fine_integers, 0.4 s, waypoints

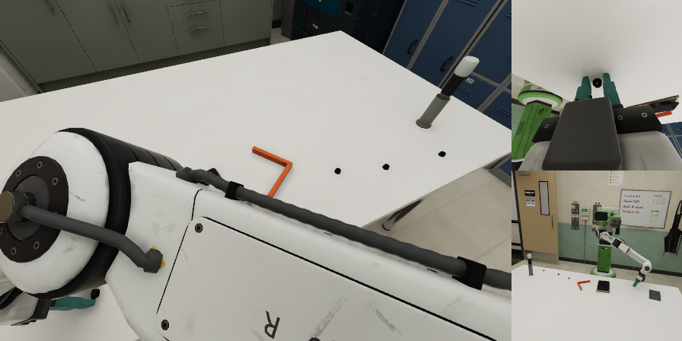R 727 430 18, -9 -36 -93, 97 -25 0, 25. Base. Head -25 52. Camera 510 163 520, 56 -26 -79, -42 -91 0
72665,43037,1818,22736,17560,-4369,2496,0,0,0,-4361,9072

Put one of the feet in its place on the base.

72689,42698,2028,25151,19448,951,2496,0,0,0,-4351,9080
